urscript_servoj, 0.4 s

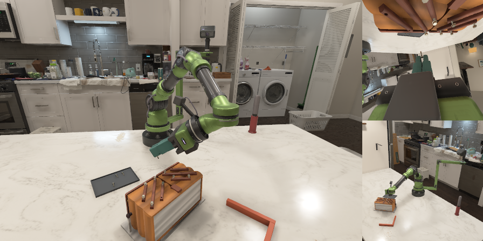R joints 10 45 -24 78 -68 116 -88, 302 -294 172, -75 -37 -55, 42 -91 3, 6. Camera 634 -599 417, -59 74 -33, 78 62 0
servoj([0.1744, 0.7829, -0.4139, 1.3548, -1.1804, 2.0176, -1.5363])
rq_move(239)

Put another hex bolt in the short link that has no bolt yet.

servoj([-0.0101, 0.9778, -0.4737, 1.2935, -1.4266, 2.0482, -1.5904])
rq_move(255)
